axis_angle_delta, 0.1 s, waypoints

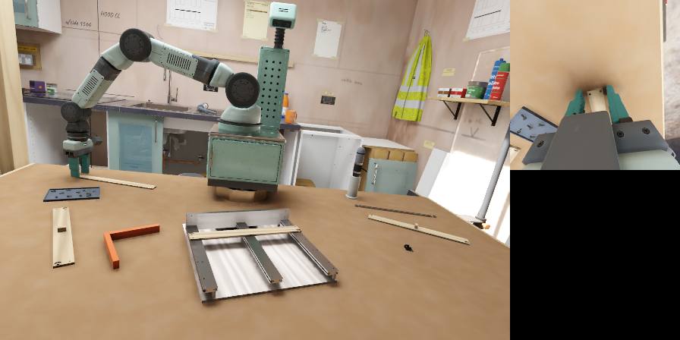R -27 -604 781, 0 0 -100, -98 18 0, 43. Camera 1062 -43 1160, -96 8 -27, 5 99 11

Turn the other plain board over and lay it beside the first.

position: 0.0 0.0 -0.9; rotation: -0.52 0.15 -0.84 0.6
